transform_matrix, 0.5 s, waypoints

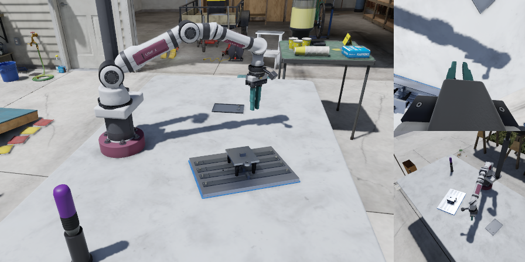R 487 247 851, 0 -1 -100, 73 69 0, 14. Camera 501 -946 1355, -19 87 -46, 98 20 -3
matrix: -0.688 0.726 -0.001 0.487 0.726 0.688 -0.006 0.247 -0.003 -0.005 -1.000 0.851; gripper: 0.014

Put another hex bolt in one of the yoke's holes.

matrix: -0.977 0.212 -0.004 0.443 0.212 0.977 0.001 0.359 0.004 0.000 -1.000 0.827
